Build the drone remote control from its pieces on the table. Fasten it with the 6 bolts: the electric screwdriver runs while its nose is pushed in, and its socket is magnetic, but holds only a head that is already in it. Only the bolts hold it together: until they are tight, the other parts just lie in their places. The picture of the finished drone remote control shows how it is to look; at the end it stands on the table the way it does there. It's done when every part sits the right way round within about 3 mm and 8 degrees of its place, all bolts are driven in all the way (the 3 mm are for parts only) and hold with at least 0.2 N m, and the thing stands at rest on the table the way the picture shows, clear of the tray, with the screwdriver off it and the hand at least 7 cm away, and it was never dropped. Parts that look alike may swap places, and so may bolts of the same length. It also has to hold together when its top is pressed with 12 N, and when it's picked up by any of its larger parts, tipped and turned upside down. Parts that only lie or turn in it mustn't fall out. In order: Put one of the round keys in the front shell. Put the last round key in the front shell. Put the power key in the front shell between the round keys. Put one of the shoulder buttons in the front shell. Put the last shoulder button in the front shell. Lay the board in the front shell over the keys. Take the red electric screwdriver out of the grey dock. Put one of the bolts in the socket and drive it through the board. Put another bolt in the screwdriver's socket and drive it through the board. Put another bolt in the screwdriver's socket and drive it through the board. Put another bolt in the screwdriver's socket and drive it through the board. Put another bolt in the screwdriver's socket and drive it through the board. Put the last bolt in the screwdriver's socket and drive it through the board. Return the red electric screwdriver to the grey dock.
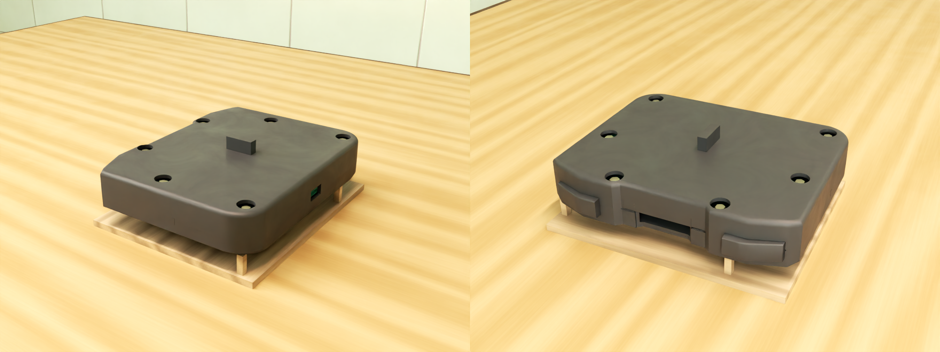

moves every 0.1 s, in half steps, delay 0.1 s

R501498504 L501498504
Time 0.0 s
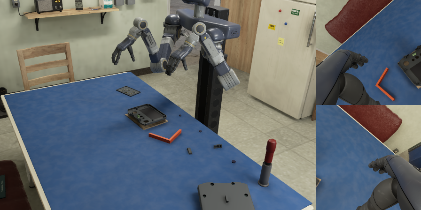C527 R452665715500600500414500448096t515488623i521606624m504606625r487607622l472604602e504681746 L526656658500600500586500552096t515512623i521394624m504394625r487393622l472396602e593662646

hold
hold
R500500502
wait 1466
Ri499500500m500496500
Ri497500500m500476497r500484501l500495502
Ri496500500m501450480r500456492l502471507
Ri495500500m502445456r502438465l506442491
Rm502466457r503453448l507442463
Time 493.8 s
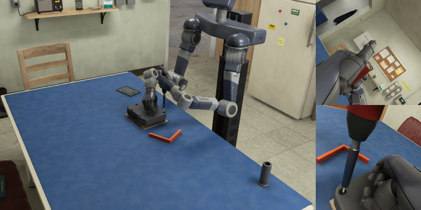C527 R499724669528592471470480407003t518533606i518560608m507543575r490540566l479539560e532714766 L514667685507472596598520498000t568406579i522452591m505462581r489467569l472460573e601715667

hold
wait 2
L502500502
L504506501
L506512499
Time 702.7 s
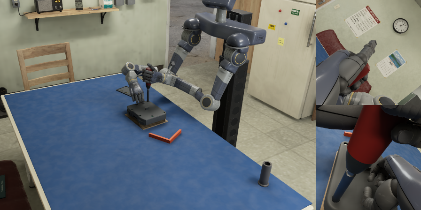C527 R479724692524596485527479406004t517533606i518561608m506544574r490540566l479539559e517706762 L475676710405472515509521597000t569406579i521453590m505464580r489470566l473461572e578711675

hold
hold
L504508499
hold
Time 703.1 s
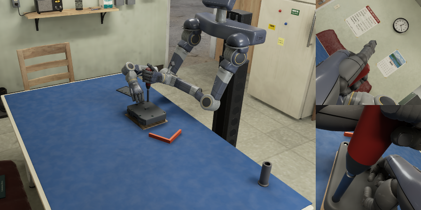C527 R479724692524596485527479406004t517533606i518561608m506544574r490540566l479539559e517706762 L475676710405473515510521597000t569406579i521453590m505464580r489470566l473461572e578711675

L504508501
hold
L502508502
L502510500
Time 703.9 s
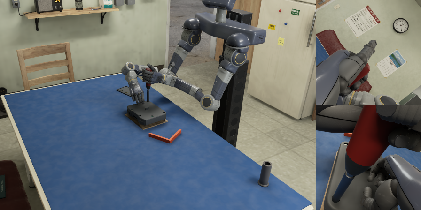C527 R479724692524596485527479406004t517533606i518561608m506544574r490540566l479539559e517706762 L475676710405472515510521597000t569406579i521453590m505464580r489470566l473461572e578711676

hold
hold
L504508499
hold
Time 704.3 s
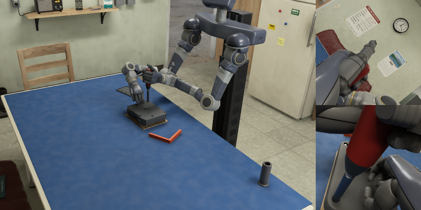C527 R479724692524596485527479406004t517533606i518561608m506544574r490540566l479539559e517706762 L475677710405472515509521597000t569406579i521453590m505464580r489470566l473461572e579711676

hold
hold
hold
R502500500
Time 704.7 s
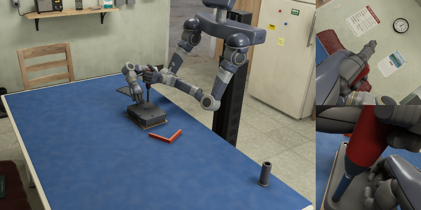C527 R479724692524596485527479406004t517533606i518561608m506544574r490540566l479539559e517706762 L475677710405472515509521597000t569406579i521453590m505464580r489470566l473461572e579711676

hold
hold
hold
hold
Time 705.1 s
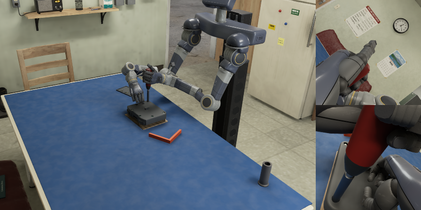C527 R479724692524596485527479406004t517533606i518561608m506544574r490540566l479539559e517706762 L475677710405472515509521597000t569406579i521453590m505464580r489470566l473461572e579711676

hold
hold
Li500503495r499499494
hold
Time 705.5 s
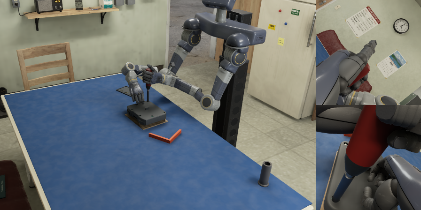C527 R479724692524596485527479406004t517533606i518561608m506544574r490540566l479539559e517706762 L475677710405472515509521597000t569406579i521453590m505464580r489470566l473461573e579711676

hold
hold
hold
hold
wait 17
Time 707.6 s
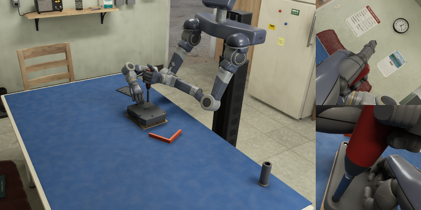C527 R479724692524596485527479406004t517533606i518561608m506544574r490540566l479539559e517706762 L475677710405472515509521597000t569406579i521453590m505464580r489470566l473461573e579711676

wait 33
R502506500
R502516502
R502518502 L502504502
R502512500 L502502502
R502508498 L502498500
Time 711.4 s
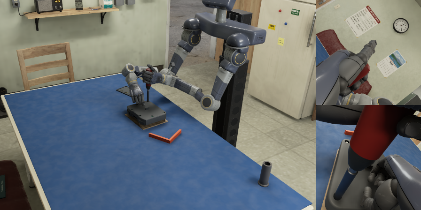C527 R479727692524596485527478406004t517534606i518561608m506544574r490540566l479539559e518707762 L475677710405472515509521597000t569406579i521453590m505464580r489470566l473461573e579711676

R502508498t500500501 L502494500
L502490500
L502484500
L502476502m500499493
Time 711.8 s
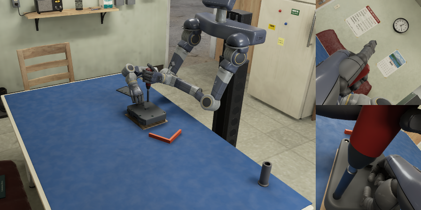C527 R479727692523596485527479406004t519534606i518561608m506544574r490540566l479539559e518707762 L475676710405472515510521597000t569406579i521454590m505464580r489470566l473461572e578711676

R504506499t498499501 L502476502
R500496502500498498500 L502482500
R498484509 L502486498
R490470534502496498500t500502499i500498499m500500499r500500499 L504488499
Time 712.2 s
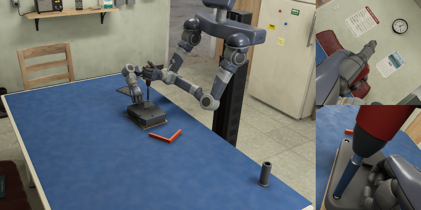C527 R479727693524596486528479406004t518533606i518561608m506544574r490540566l479539559e517707762 L475672710405472515509521597000t569406579i521454590m505465579r489470565l473461572e577711676

R485460562506492497500t501505498i501495498m500500497r500500497l500500498 L505486503498500500500
R478460579506488497500t501507497i501494497l501500497 L505486505
R473466584507488495500m500500497r500500497 L504486501498500500500
R469474585507490495500t500497502i500503502m500500502r500500502l500500502e458476538 L504486497
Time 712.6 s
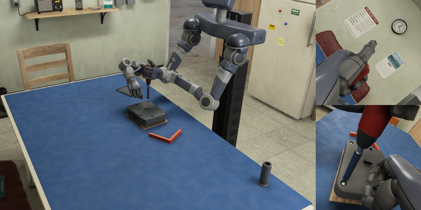C527 R475720704526596490532481407000t518537605i519557606m506544571r490540564l479539558e513704764 L475669711405472515509522597000t569406579i521454590m505465579r489470565l473461572e577711676

R467482585507490497500i499504503r500500502l500500502e454474559 L504486497498500500500
R468486589506490499500e456472571 L504488499
R470488589506490499500m500500502r500500501l500500501e460468581 L504488501
R472492591506492501500r500500501e466464588 L504488501
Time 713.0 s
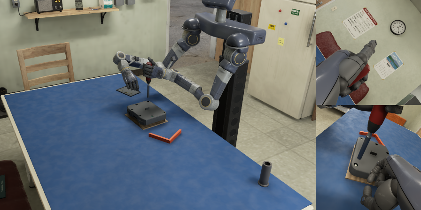C527 R468715724529596496539485409001t518535607i518559608m506544573r490540565l479539559e504699776 L475667710405472516509523597000t569406579i521454590m505465579r489470565l473461572e577710675

R475498592504494501500e473462586 L504488501498500502500
R474510590504494501500e483466574 L506490499
R473522586505496503500e489470559 L506492497
R474534580503496504500e494472554 L506492497
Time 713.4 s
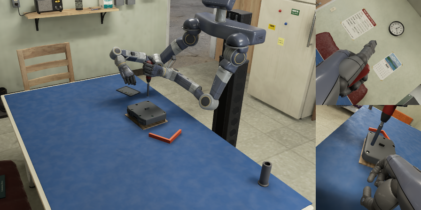C527 R462716744529596501544488411002t518534607i518559608m506544574r490540566l479539560e499692795 L476665711406470516509523597000t569406579i521454590m505465579r489470565l473461572e576710675

R477546571503496504500e495472550 L504490499
R483562552 L504492499498500500500
R488570533501500504500e501498508
R497564515
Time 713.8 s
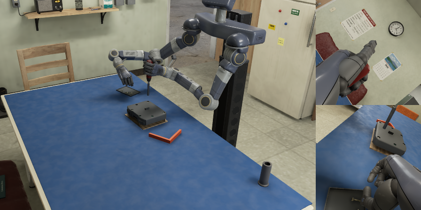C527 R456726760527596504546491412002t518534607i518559608m506544574r490540566l479539560e498688804 L476663711406470516509524597000t569406579i521454590m505465579r489470565l473461572e576710675

R501546504
R504532499
R504520499
R504510499
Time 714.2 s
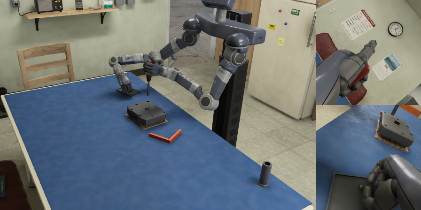C527 R455738762526597504546491412002t518534607i518559608m506544574r490540566l479539560e499689804 L476663710406470516509524597000t569406579i521454590m505465579r489470565l473461572e577710675

hold
hold
hold
hold
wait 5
